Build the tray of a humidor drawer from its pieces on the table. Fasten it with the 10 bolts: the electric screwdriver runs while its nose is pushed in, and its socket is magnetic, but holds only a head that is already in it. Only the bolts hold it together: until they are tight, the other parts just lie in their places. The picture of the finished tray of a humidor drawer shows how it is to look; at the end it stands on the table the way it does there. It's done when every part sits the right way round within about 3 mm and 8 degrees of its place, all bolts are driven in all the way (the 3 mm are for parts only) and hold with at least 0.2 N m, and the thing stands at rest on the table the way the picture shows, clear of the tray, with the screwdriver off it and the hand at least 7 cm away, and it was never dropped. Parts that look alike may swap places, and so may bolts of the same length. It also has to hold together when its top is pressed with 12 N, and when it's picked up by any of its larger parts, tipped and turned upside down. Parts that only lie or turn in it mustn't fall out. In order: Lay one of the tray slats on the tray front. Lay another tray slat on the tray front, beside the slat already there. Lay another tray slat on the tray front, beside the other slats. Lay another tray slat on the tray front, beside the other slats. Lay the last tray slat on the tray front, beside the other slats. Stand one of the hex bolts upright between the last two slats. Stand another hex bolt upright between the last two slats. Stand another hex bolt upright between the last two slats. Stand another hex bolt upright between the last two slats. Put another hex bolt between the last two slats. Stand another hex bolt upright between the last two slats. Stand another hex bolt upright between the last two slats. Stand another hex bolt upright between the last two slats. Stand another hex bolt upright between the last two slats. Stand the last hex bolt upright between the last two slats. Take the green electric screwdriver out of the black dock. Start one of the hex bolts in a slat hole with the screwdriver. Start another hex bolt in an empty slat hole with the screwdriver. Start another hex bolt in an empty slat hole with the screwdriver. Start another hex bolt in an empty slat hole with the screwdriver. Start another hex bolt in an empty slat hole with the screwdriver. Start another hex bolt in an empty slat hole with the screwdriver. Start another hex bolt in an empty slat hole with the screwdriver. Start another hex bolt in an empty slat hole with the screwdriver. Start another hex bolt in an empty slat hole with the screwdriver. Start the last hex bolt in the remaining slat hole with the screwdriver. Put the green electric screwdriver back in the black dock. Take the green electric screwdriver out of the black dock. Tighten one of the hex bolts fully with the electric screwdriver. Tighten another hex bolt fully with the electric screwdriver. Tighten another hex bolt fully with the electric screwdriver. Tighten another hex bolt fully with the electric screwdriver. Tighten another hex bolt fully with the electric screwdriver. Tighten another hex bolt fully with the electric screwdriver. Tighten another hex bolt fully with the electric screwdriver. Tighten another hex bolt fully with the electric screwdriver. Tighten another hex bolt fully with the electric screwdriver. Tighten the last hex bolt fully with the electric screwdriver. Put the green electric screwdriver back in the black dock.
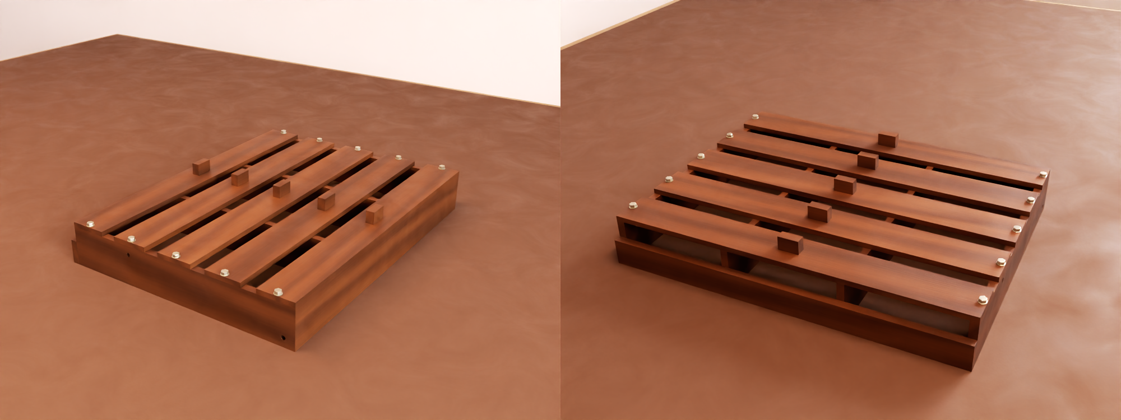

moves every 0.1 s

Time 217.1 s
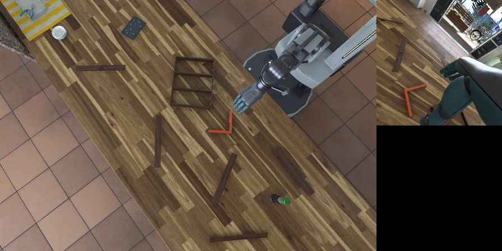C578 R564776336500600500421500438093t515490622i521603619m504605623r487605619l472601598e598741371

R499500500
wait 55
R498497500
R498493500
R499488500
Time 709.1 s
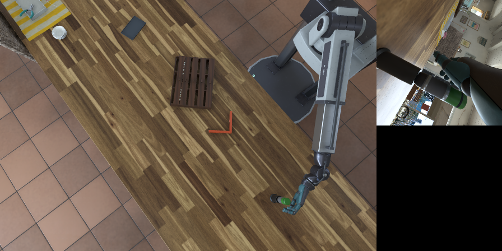C578 R610823225405527485515500401000t564596580i523589610m505593616r487586610l468576596e654799284

R478506507
R483503505
R491501503
hold
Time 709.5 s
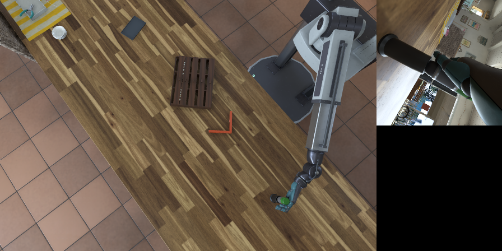C578 R603825227405527485515500401000t564596580i523589610m505593616r487586610l468576596e648800286

Rt501499500
Rt500499500i500490499m500489498r500489499
Ri499485497m500483497r501484497
R498501500i499485497m500484496r501484496
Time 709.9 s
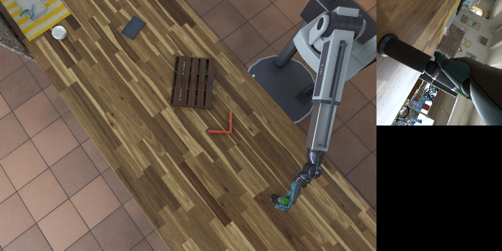C578 R603825227405527485515500401000t563596580i523580608m505583615r487577609l468576596e649800286

R498501499501499501500i499486495m500484495r501485494
R497501498502499501500i499486494m500485493r501486493
R497502498503499500500i500487493m500486492r501487492
R498502498503499500500t501500500i500503501m500487491r500488491
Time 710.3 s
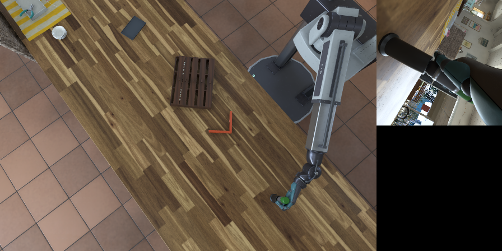C578 R602825227405527485516503401000t563596579i522563602m505563607r489558601l468576596e648800285

R498502498503499500500m500488490r500488490
R498502498503499501500m500487489r500487489
R498502498503500501500m501487487r501487488
R498502498503500500500m500487486r500503502
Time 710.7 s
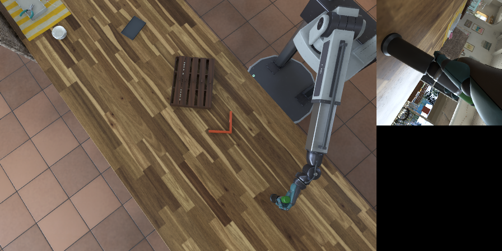C578 R602826226405527485517507402000t564596579i522570605m505547594r489543588l468576596e648800284

R498502497503499500500i500497499m500501500r500501500l500496500
Ri500496498m500500499r500500499
Ri500495497m500499498r500499498l501495499
R499501500501500500500i500494497m500498496r500498497l501495499
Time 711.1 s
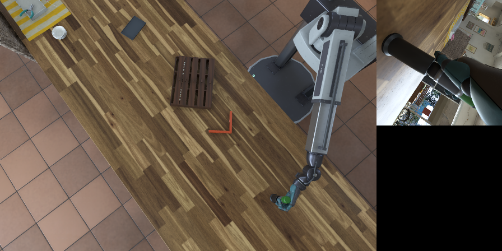C578 R602826225405527485518509402000t563597579i522566603m505545592r489543588l468572596e647799283

Ri500493496m500498495r500498496l501494499
Ri500493495m500498495l501494499
Ri500494496m500497494r500498495l501495498
Ri500495496r500498495
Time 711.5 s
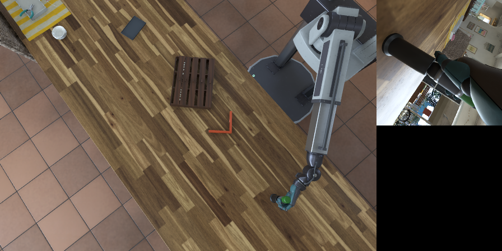C578 R602826225405528486518510402000t563597579i522558598m505544590r489542585l469565594e647799282

Ri500495496m500497494l500497499
Ri500496495r500498495l500497499
Ri500496495m500497494
Ri499496495r500498495l501497499
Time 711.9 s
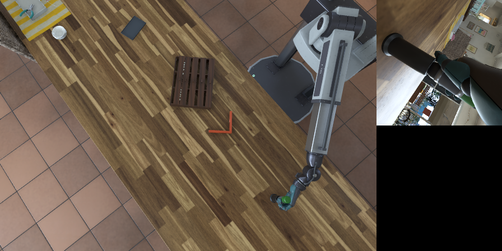C578 R602826225405528486518510402000t563597578i523555595m505542589r489541583l469562593e647799282

Rm500497494l501497499
hold
R500500501i500496495r500498495l500497499
Rm500498494l500497499
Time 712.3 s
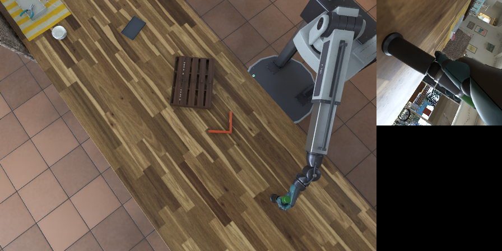C578 R601826225405527486517510402000t563597579i522553594m505541588r489540582l470558592e647799282

Ri500496495
Rm500498494r500498495l500498499
Rl501498498
Rl501498498
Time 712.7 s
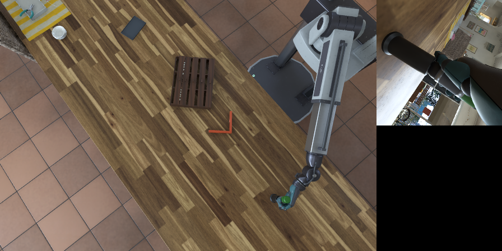C578 R601826225405527486517510402000t563597579i522553593m505541587r489539581l470555590e647799282

Rm500498494l500498498
Ri500496495l500498498
Rl500498498
R501499501m500498494l500498498
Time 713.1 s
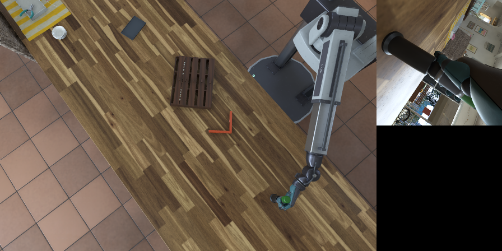C578 R601826225405527486517510402000t563597579i522552593m505541587r489539581l471553587e647799282

R500494498501499500500r500498495l500498498
R499487496501499501500l500498498
R499477496i500496495m500498494
R498469497m500498494l501498498
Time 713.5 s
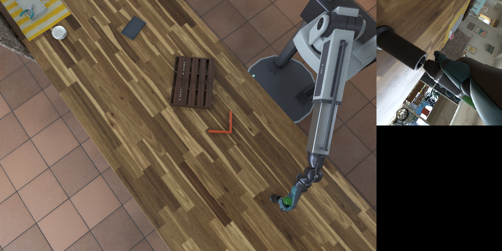C578 R601820223405526485518511402000t564596579i522550591m505539585r489538581l471550585e647795281

R498464498i500497495r500498495
R499463499i500497495m500498494l500498498
R499464499i500497495l500498498
R499467500i500497495m500498494r500499495
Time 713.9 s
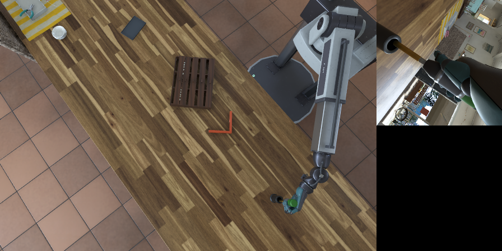C578 R601805222405526485518511402000t564596579i522549590m505538585r489537580l471548582e646782281

R499475501i500497495m500498494l500498498
R499484501r500499495l500498498
R499491500i500497495m500498493
Rl501499498
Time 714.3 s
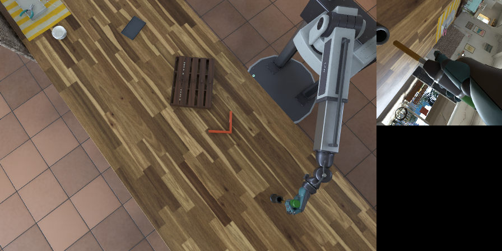C578 R601799222405526485518511402000t564596579i522548590m505538584r489537580l471546580e646776281

Ri500497495l500499498
Rr500499495l500498498
Rl500498498
Ri500497495l500499498
Rl500499498
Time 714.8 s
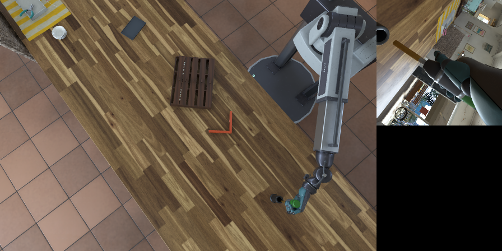C578 R601799222405526485518511402000t564596579i522548590m505537584r489537580l472544577e646776281

Rl500499498
Rr500499495l500499498
Rl500499498
Rl500499498
hold
Rl500499498
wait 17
R498499502
R495499506
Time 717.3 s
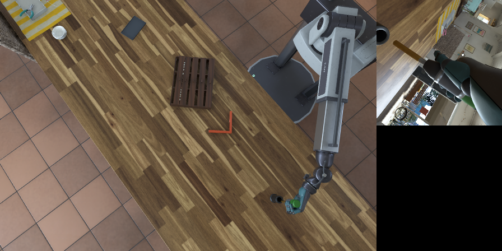C578 R601799223404526485518511402000t564597579i522547589m505537584r489536579l472543575e646776281

R492499511501502499500
R487498519501503499500
R481497527500504500500
R476498534500506500500
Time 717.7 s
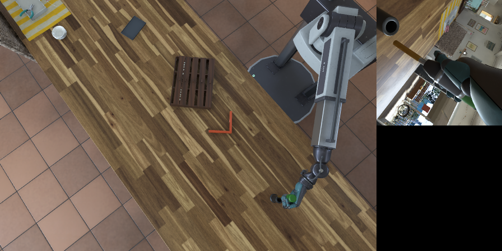C578 R596799230404526489514512402000t564597579i522547589m505537584r489536579l472543575e643775287

R472498538500507499500
R470497541500507499500
R470497542500507499500
R469497542501507500500
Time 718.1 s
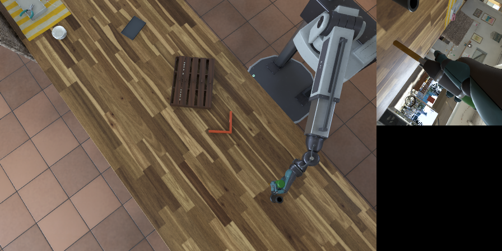C578 R584798247404526498505511401000t564597579i522547589m505537584r489536579l472543575e636774299

R470498541501507500500
R471498541500507500500
R471498542500508499500i500497495r500499495
R471498542500508499500
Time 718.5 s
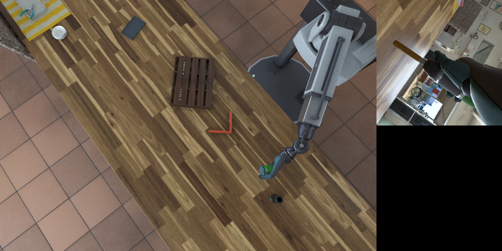C578 R571797266404526508495512401000t564597579i522547589m505537584r489536579l472543575e628773312

R471499540500507500500m500498493
R471499541501507500500
R471498541501507499500
R472498541500507499500r500499494l500499498
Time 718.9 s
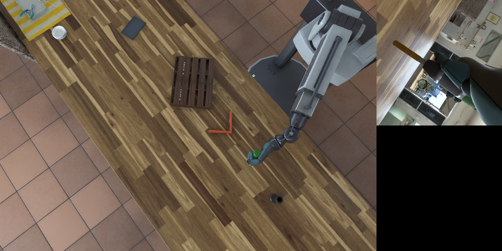C578 R559797283405526517485513402000t564597579i522547589m505537584r489536579l472543575e620773324

R472498541500507500500
R473499542500507500500
R474501543500507499500i500497495
R473502544500507499500
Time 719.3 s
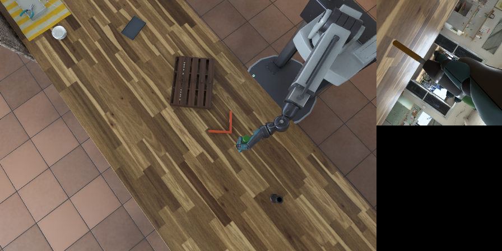C578 R548797301407526527476512404000t564597579i522547589m505537583r489536579l472543575e613773335

R472503543501508499500
R473503542501508500500i500497494
R474503542500507500500
R475503543500507499500
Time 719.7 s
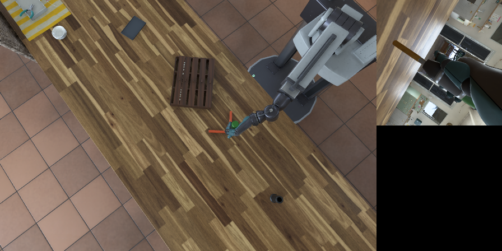C578 R537798320410526536466513407000t564597579i522546589m505536583r489536579l472543575e605774347

R475503543500507499500
R475503543500507500500
R476502544500507500500
R476502545500507499500
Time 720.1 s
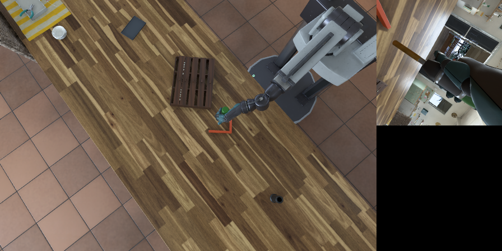C578 R526799339414526545457513411000t564596578i521546589m505536583r489536579l472542575e598775358

R476501545500507499500
R475502544500507500500
R476503543500507500500
R476503542500507500500
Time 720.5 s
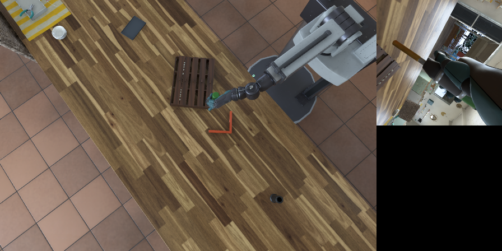C578 R516800358419526553448513415000t564596578i521546589m505536583r489536579l472542575e590775369

R476503542500507499500
R476504543500507499500
R477505544500507500500
R478506544501507500500
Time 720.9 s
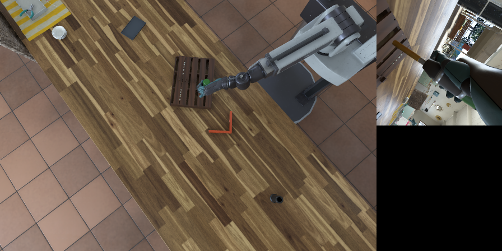C578 R506802377425526561440513421000t565596578i521546589m505536583r489536579l472542575e581777380

R478506544500507499500
R478505544500507499500
R477504544500506500500
R477504543500506500500
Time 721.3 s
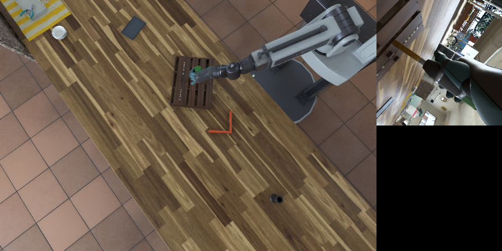C578 R497805397432526568433514427000t565596578i521546589m505536583r489536579l472542575e572779391

R478505543500507500500
R478505543500507500500
R479505544500507499500
R479505543500507499500
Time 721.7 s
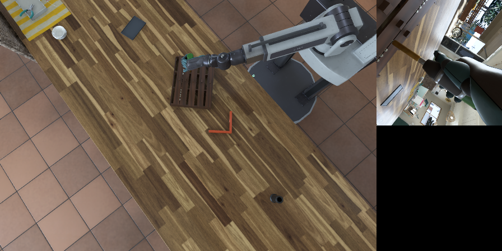C578 R488807416439526575426514434000t565596578i521546589m505536583r489536579l472542575e562781402

R480506542500506500500
R483507536500505500500
R487508528500504500500
R493510515500503500500
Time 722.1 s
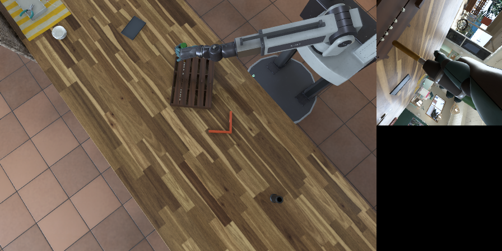C578 R481810432445525579421514440000t565596578i521546589m505536583r489536579l472542575e553784412

R498511505
R500507500
R500502499
hold
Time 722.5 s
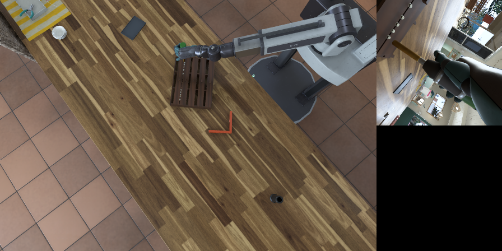C578 R480813434446525580420514442000t565596578i521546589m505536583r489536579l472542575e552787413

hold
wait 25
R500501499
R500503499
R500504499
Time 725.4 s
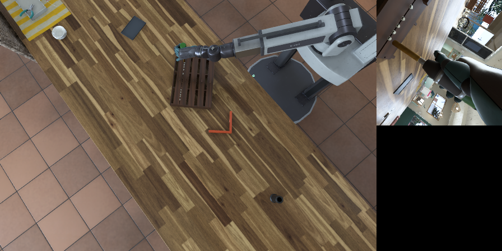C578 R480814434446525580420514442000t565596578i521546589m505536583r489536579l472542575e552787413

R500504499
R500504500
R500504500
R500503499
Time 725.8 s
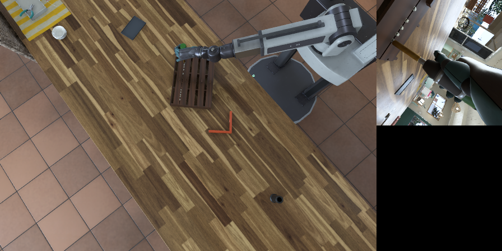C578 R480816434446525580420514442000t565596578i521546589m505536583r489536579l472542575e552789413

R500502499
hold
hold
hold
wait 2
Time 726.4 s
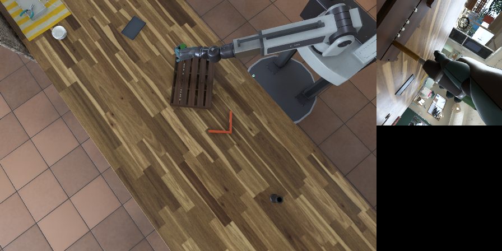C578 R480816434446525580420514442000t565596578i521546589m505536583r489536579l472542575e552789413

hold
hold
hold
hold
hold
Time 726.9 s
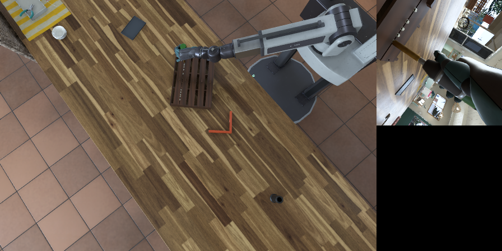C578 R480816434446525580420514442000t565596578i521546589m505536583r489536579l472542575e552789413

hold
hold
hold
hold
hold
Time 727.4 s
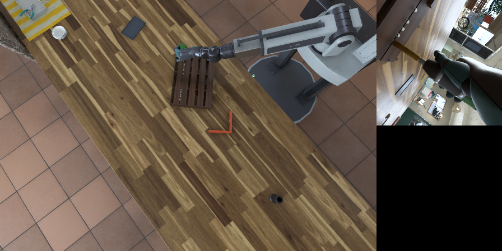C578 R480816434446525580420514442000t565596578i521546589m505536583r489536579l472542575e552789413

hold
hold
hold
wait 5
R500499500
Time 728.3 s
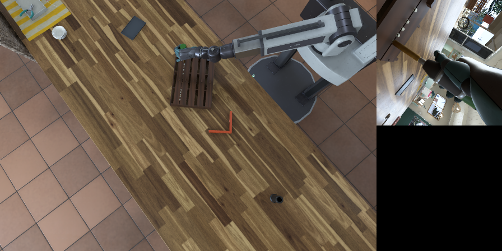C578 R480816434446525580420514442000t565596578i521546589m505536583r489536579l472542575e552789413

R500498500
hold
R500499499
R500499498
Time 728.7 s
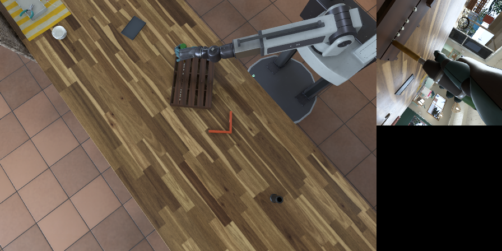C578 R480816434446525580420514442000t565596578i521546589m505536583r489536579l472542575e553789413

hold
R499500499
R499501500
R499502499
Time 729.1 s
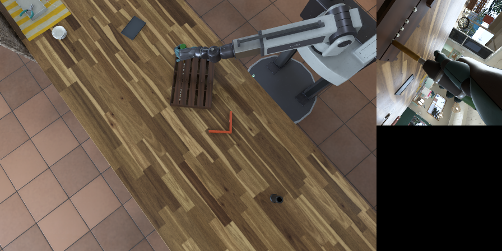C578 R480816434446525580420514442000t565596578i521546589m505536583r489536579l472542575e552789412

R500502499
hold
hold
hold
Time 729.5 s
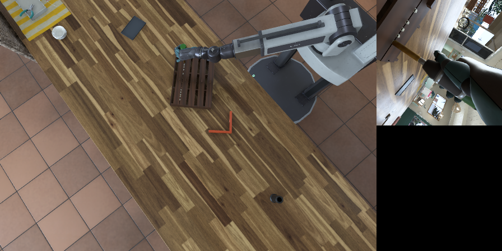C578 R480816434446525580420514442000t565596578i521546589m505536583r489536579l472542575e552789412

hold
hold
hold
hold
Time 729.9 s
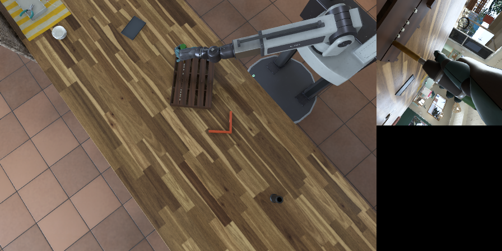C578 R480816434446526580420514442000t565596578i521546589m505536583r489536579l472542575e552789412

hold
hold
hold
hold
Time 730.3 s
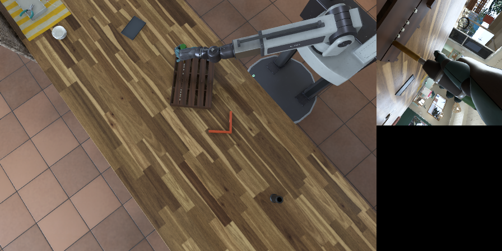C578 R480816434446526580420514442000t565596578i521546589m505536583r489536579l472542575e552789412

hold
hold
hold
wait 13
R499497500
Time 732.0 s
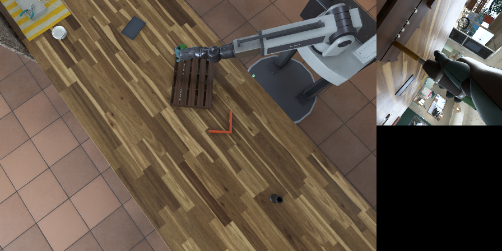C578 R480816434446526580420514442000t565596578i521546589m505536583r489536579l472542575e552789412

R499492500
R500488501500503500500
R502487501499506500500
R503491501499509500500
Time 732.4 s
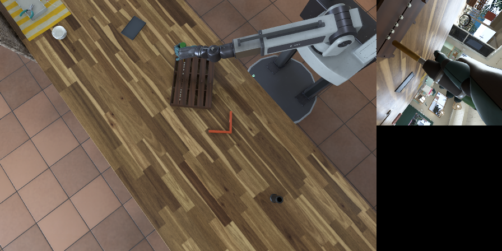C578 R481812434449526582418514445000t565596578i521546589m505536583r489536579l472542575e552786411

R503497501500510500500
R501502501500508500500
R500505500500505500500
R500504500
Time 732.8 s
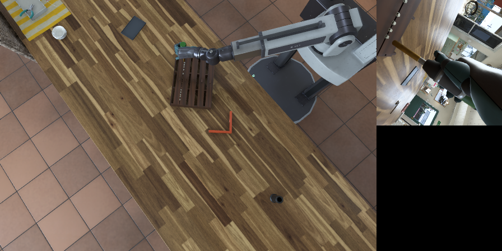C578 R482813435459525587412513454000t565596578i521546589m505536583r489536579l472542575e550786408

hold
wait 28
R500500499
R500502498
R500504498
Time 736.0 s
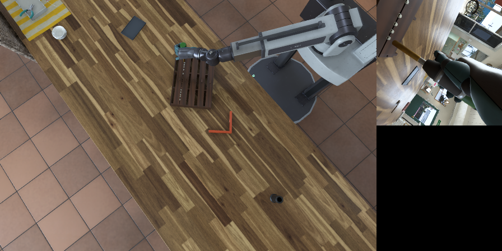C578 R482813435459525588412513455000t565596578i521546589m505536583r489536579l472542575e550787407

R500505499
R500504500
R500504500
R500503499499500500500
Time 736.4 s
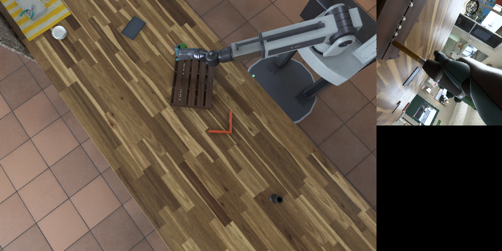C578 R482816435459525588412514455000t565596578i521546589m505536583r489536579l472542575e550789407

R500502499
R500501499
hold
hold
